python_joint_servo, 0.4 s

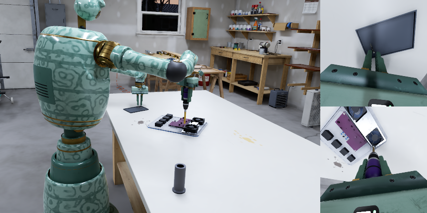R joints 62 77 -53 111 122 -116 -106, 423 -416 194, 1 0 -100, -7 -100 0, 32. L joints 78 11 -88 58 101 -92 126, 572 85 33, 0 0 -100, -77 64 0, 11. Torso joints 306. Base. Camera -716 -1223 557, 72 63 -28, 66 -75 4
right.servo_j([1.089, 1.336, -0.919, 1.930, 2.127, -2.020, -1.853])
right.gripper.move(0.032)
left.servo_j([1.353, 0.196, -1.543, 1.005, 1.767, -1.604, 2.196])
left.gripper.move(0.011)
torso.move(0.306)
base.move(0.000, 0.000, 0.000)

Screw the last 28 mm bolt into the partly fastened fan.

right.servo_j([1.090, 1.337, -0.919, 1.931, 2.129, -2.022, -1.851])
right.gripper.move(0.000)
left.servo_j([1.329, 0.188, -1.491, 1.004, 1.740, -1.643, 1.517])
